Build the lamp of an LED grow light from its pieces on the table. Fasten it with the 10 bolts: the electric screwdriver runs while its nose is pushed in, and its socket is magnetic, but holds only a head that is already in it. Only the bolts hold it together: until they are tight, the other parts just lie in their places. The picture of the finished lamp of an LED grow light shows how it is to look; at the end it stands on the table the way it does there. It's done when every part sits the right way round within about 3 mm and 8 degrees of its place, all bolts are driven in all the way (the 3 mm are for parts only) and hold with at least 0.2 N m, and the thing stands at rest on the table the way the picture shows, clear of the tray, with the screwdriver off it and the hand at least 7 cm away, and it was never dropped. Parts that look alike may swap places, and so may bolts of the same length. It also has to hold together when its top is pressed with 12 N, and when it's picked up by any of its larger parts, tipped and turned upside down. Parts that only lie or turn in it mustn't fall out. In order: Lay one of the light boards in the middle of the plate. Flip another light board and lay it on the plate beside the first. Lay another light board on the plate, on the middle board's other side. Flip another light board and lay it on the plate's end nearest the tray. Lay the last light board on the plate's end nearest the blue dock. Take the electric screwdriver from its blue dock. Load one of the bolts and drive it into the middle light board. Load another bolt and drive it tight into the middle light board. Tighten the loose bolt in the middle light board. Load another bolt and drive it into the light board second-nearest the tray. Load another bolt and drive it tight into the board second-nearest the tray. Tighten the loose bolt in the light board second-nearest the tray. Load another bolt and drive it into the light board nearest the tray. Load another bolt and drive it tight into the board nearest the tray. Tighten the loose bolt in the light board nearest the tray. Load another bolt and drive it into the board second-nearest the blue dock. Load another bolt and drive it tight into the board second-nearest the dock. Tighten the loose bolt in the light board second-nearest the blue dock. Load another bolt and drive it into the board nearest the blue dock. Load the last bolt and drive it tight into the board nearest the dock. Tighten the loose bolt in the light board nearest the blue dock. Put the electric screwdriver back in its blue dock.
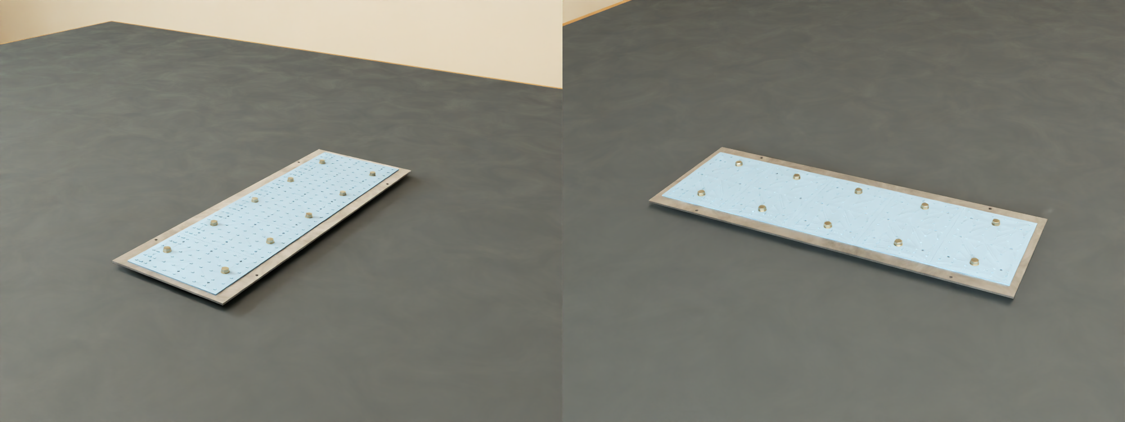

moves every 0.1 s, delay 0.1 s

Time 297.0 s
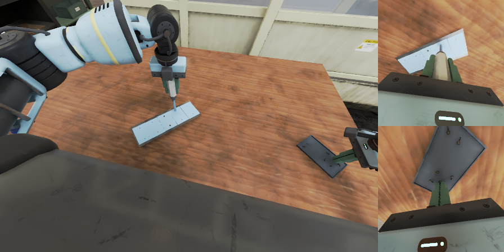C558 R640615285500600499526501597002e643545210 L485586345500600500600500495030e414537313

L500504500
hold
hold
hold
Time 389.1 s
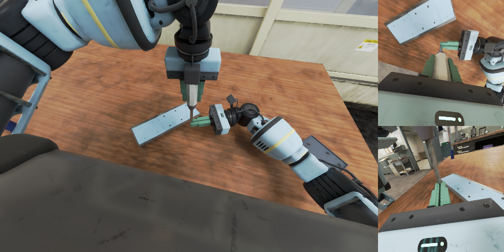C558 R503596314401504484484500599002e597590257 L503564314500600500600500495030e427525314

R500499500500500501513
hold
hold
R502502500 L500498500
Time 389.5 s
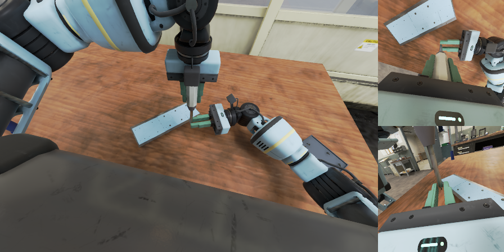C558 R502596314401503484484500599015e597590257 L503565314500600500600500495030e427525314

R510505501 L500494500
R520509502499500498500 L500490501
R532511501495500493500 L501489505e501489498
R541510499492501487500e530480495 L501491511e500485498
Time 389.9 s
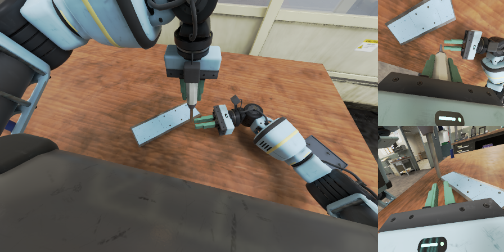C558 R508599314401505484484502599015e598590256 L503563315500600500600500495030e428524314

R547506495490502484500 L502498519
R550505490488502483500 L502507524
R552496491489503483500 L503508527
R551499489489504483500 L502516527
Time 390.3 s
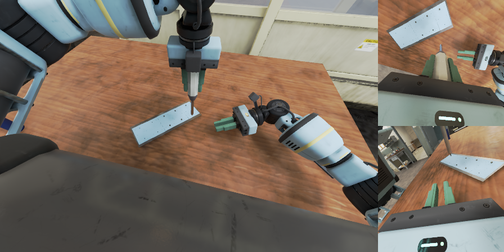C558 R529600312405526485490520597015e613580252 L504563323500600500600500495030e428521314

R551499488490504483500 L503517526
R551498487490505483496 L503517525
R550497487490506483500 L502518522
R550497487490507483500e523470481 L501518518
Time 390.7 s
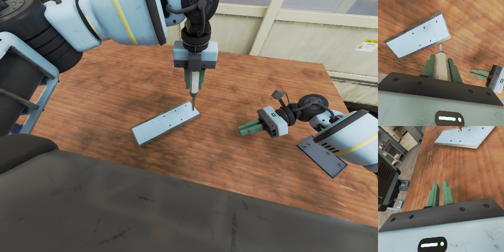C558 R554600306415550486507538592011e629565242 L505572336500600500600500495030e432527315

R550496486491507483500 L501516511
R551496485492508483500 L501513506
R552496485492509483500 L500510503
R551497486492509483500 L500508501
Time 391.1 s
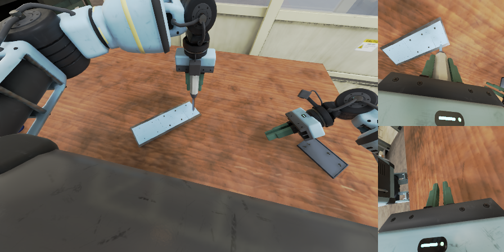C558 R574598301426567489527544586011e635556235 L506578339500600500600500495030e432530315

R551496486492510483500 L500506500
R551495485493511483500 L500504500
R550495486494511482500
R550496487495512482500
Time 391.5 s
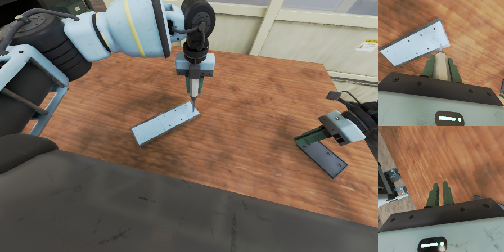C558 R596596295444582491551543575011e640548225 L506580339500600500600500495030e432531315

R551497487495513483500
R553497487496513483500
R552500486497514482500e504488480
R552503484498515481500 Le500496500
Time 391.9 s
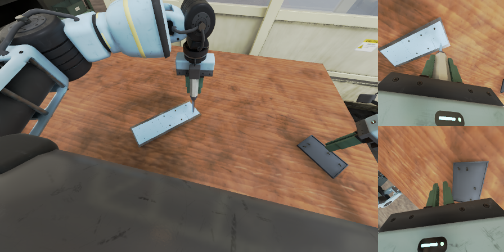C558 R621595288469595495577528557011e643541214 L506580339500600500600500495030e432531315

R550507484499516481500
R546512485500516481500
R534519490500513484500
R520521495501510488500
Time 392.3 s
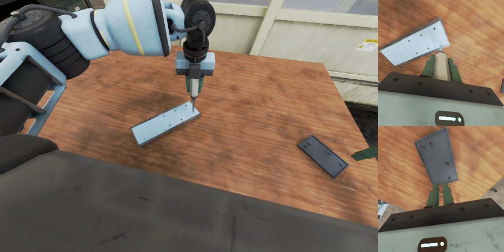C558 R639598283492600498592508539011e644539207 L506580339500600500600500495030e432530315

R508518499501505494500
R502514499
R500507500
R500502500
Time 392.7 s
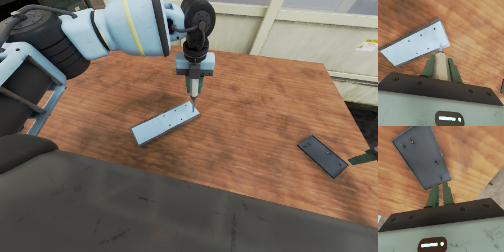C558 R643606282500600499594501534011e644540206 L506580339500600500600500495030e432530315

R500500500
hold
hold
hold
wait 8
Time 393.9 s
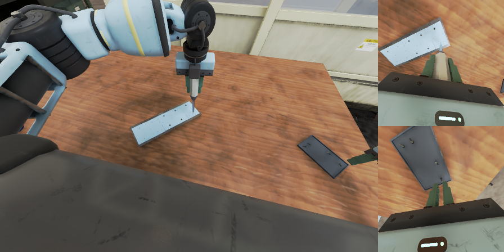C558 R643606282500600499594501534011e644541206 L506580339500600500600500495030e432530315

hold
hold
hold
hold
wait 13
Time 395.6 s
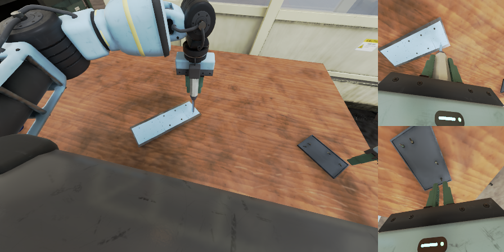C558 R643606282500600499594501534011e644541206 L506580339500600500600500495030e432530315

R500501500
R500508500
R501516500500501500500
R501520500
R500519500
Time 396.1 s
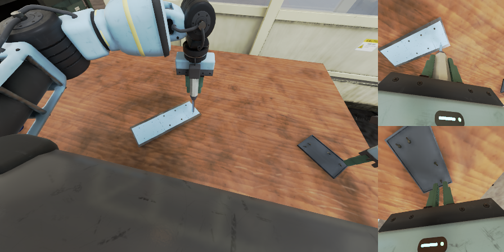C558 R643610282499600499594501533011e643541206 L506580339500600500600500495030e432530315

R500514500
R500510499
R500507499
R500504500
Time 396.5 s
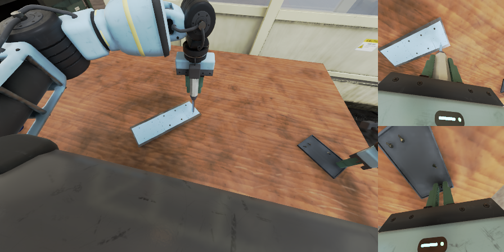C558 R643616282500600499594501533011e643543207 L506580339500600500600500495030e432530315

hold
hold
R500500500
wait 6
R500500500500500500489
hold
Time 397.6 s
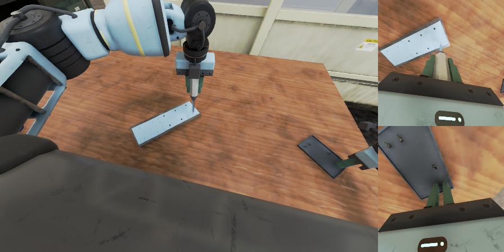C558 R643617282500600499594501533011e643543207 L506580339500600500600500495030e432530315

hold
hold
hold
R499499501
R498498503
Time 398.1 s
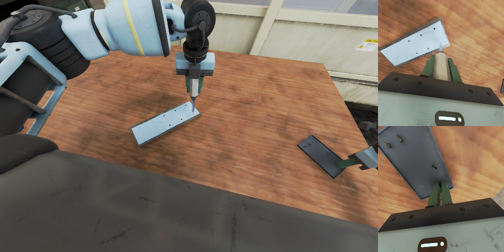C558 R643617282500600499594501533006e643543208 L506580339500600500600500495030e432530315

R497499505
R497500506
R497500506
R497499505500500499514
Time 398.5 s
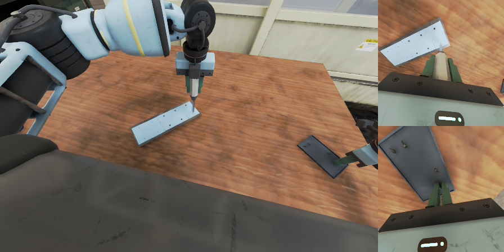C558 R642616284499600499594501533006e643544209 L506580339500600500600500495030e432530315

R499500502500500499505
R500500501500500500500
R500500500
hold
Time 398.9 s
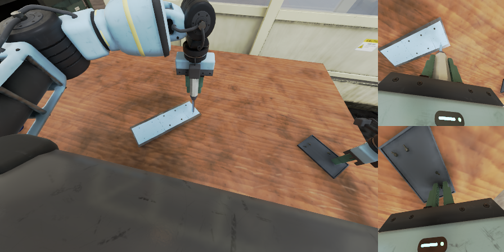C558 R641616285500600499594500533011e643544210 L506580339500600500600500495030e432530315

hold
hold
hold
hold
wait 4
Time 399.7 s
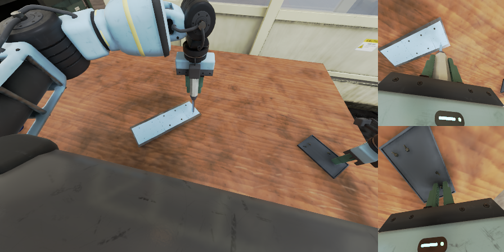C558 R641616285500600499594500533011e643544210 L506580339500600500600500495030e432530315

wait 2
R501500497
R502501493
R502501493
R502501494
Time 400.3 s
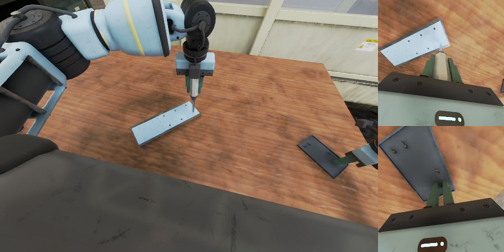C558 R642617283500600499595500533011e643544209 L506580339500600500600500495030e432530315

hold
hold
hold
hold
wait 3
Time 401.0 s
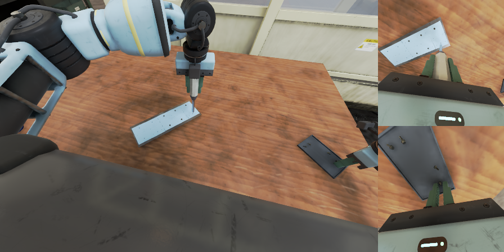C558 R642617282500600499594500533011e643543208 L506580339500600500600500495030e432530315

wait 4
R500500499
hold
R501500498
hold
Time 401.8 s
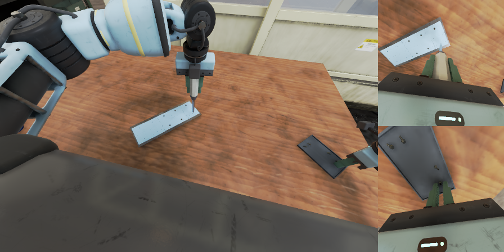C558 R642617282500600499594500533011e643543208 L506580339500600500600500495030e432530315

hold
hold
hold
R500500500500500500489
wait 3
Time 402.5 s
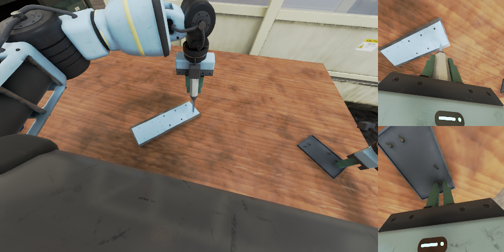C558 R642617282500600499594500533011e643543207 L506580339500600500600500495030e432530315

hold
hold
hold
R500498500
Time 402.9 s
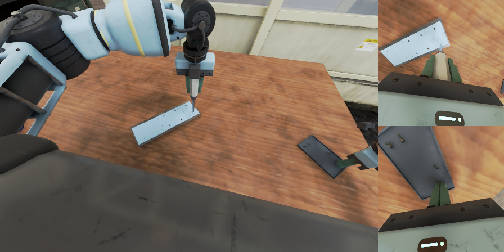C558 R642617282500600499594500533002e643543207 L506580339500600500600500495030e432530315

R500495500
R500493499
R501493499
R501495500
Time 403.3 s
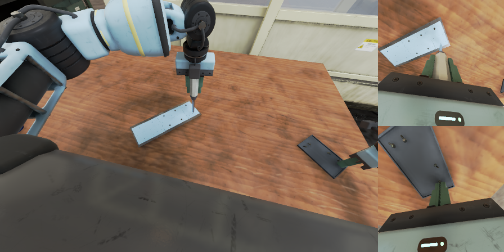C558 R642614282500600499594500533002e643543207 L506580339500600500600500495030e432530315

hold
hold
hold
hold
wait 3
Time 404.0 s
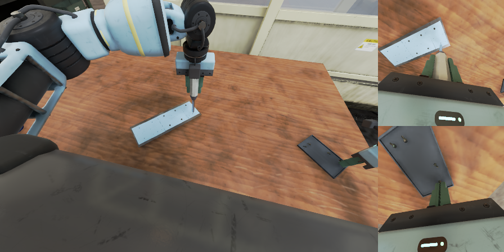C558 R642614282500600499594500533002e643543207 L506580339500600500600500495030e432530315

hold
hold
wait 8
L500501500
L500505502
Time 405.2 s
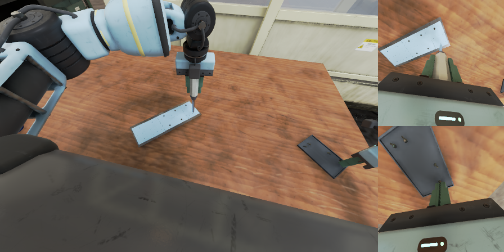C558 R642614282500600499594500533002e643543207 L506580339500600500600500495030e432530315

L499508503
L499506502
hold
hold
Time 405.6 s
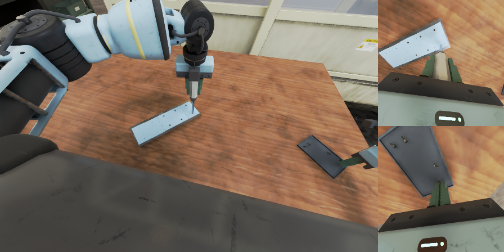C558 R642614282500600499594500533002e643543207 L505583340500600500600500495030e432532315

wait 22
L500500500
L500502500
L500503500
L500502500
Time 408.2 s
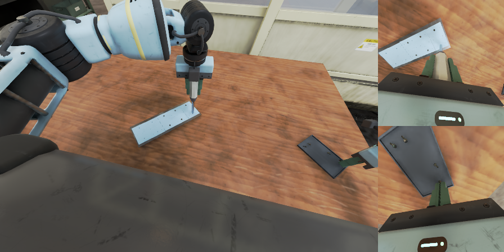C558 R642614282500600499594500533002e643543207 L505583340500600500600500495030e432532315

hold
hold
hold
hold
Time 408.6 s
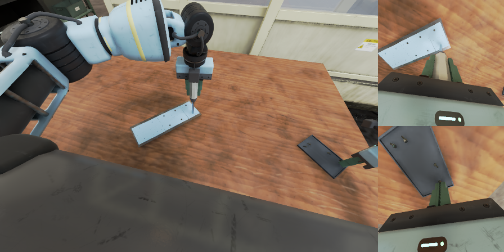C558 R642614282500600499594500533002e643543207 L505584340500600500600500495030e432532315

hold
hold
L499500499
L499501499
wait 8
L499500499
hold
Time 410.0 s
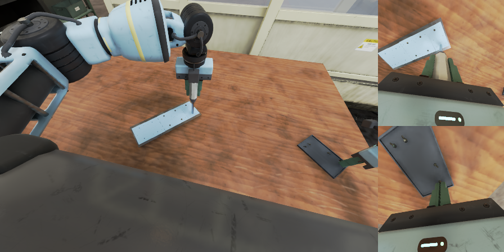C558 R642614282500600499594500533002e643543207 L505584340500600500600500495030e432532315

hold
hold
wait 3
L500502500
L500506500
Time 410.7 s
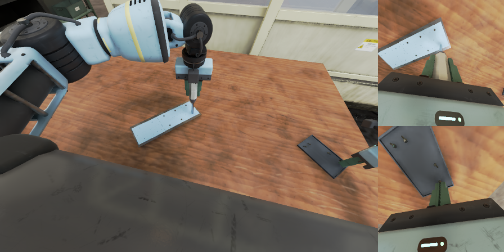C558 R642614282500600499594500533002e643543207 L505584340500600500600500495030e431532315

L500510500
hold
hold
hold
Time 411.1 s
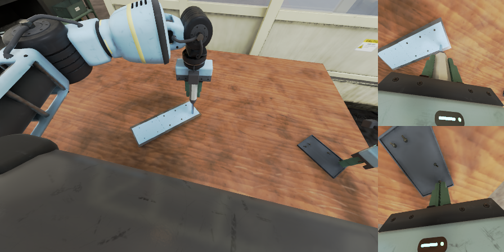C558 R642614282500600499594500533002e643543207 L505585340500600500600500495030e432533315

hold
hold
hold
hold
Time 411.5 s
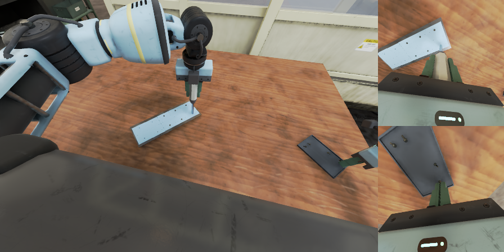C558 R642614282500600499594500533002e643543207 L505586340500600500600500495030e432533315

hold
L499506500
hold
hold
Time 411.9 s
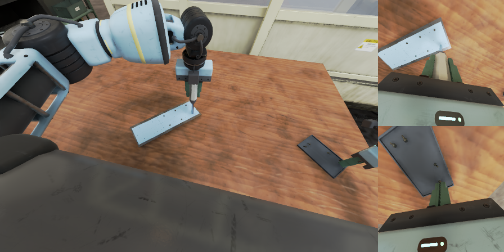C558 R642614282500600499594500533002e643543207 L505586340500600500600500495030e432533315

hold
hold
hold
hold
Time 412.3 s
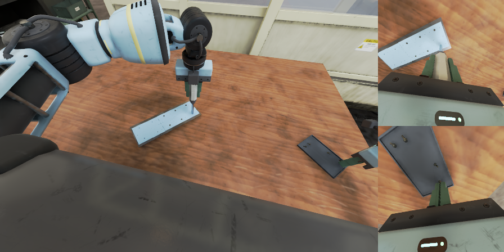C558 R642614282500600499594500533002e643543207 L505586340500600500600500495030e431533315

hold
hold
hold
hold
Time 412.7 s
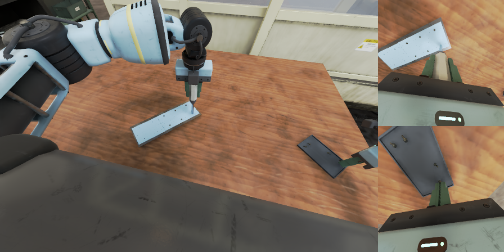C558 R642614282500600499594500533002e643543207 L505586340500600500600500495030e431533315

hold
hold
hold
hold
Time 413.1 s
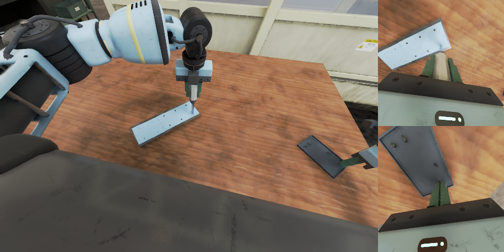C558 R642614282500600499594500533002e643543207 L505586340500600500600500495030e431533315

hold
hold
hold
hold
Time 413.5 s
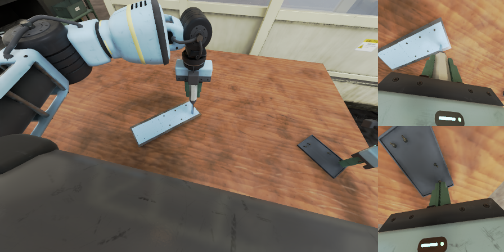C558 R642614282500600499594500533002e643543207 L505586340500600500600500495030e431533315

hold
hold
hold
hold
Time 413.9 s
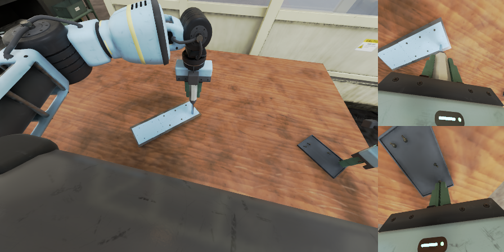C558 R642614282500600499594500533002e643543207 L505586340500600500600500495030e431533315

hold
hold
hold
hold
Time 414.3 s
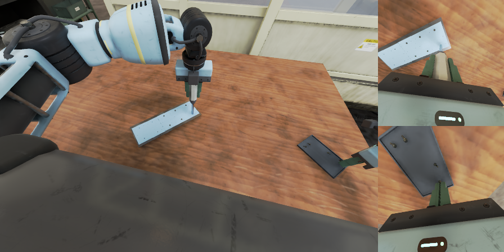C558 R642614282500600499594500533002e643543207 L505586340500600500600500495030e431533315

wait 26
L499504500499500500500
L496501502498500497500
L493499503496500493500
L488501505495500489500
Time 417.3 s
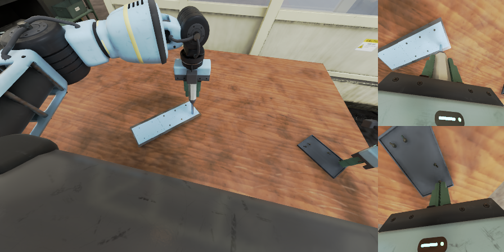C558 R642614282500600499594500533002e643543207 L503585341505600498600494495030e428534315

L485503507493500486500
L484505508492500485500
L484505508492500485500
L485506507492500485500
